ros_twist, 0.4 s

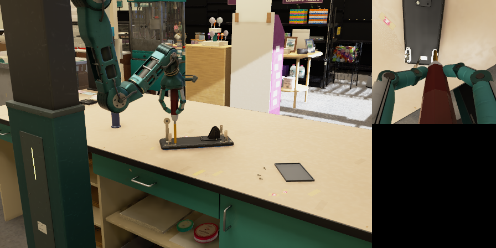R 423 -44 168, 1 -1 -100, -93 -37 -1, 24, tips 0 -19 151, 21 12 151, -15 9 151. Base. Camera -717 -969 543, 76 58 -28, 60 -80 -1

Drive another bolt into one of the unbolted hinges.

twist: {linear: {x: 0.001, y: 0.000, z: 0.007}, angular: {x: 0.00, y: 0.00, z: 0.00}}
gripper: {position: 0.008}
thumb: {thumb_x: 0.000, thumb_y: 0.000, thumb_z: 0.000}
index: {index_x: 0.000, index_y: 0.000, index_z: 0.000}
middle: {middle_x: 0.000, middle_y: 0.000, middle_z: 0.000}
cmd_vel: {linear: {x: 0.000, y: 0.000}, angular: {z: 0.000}}
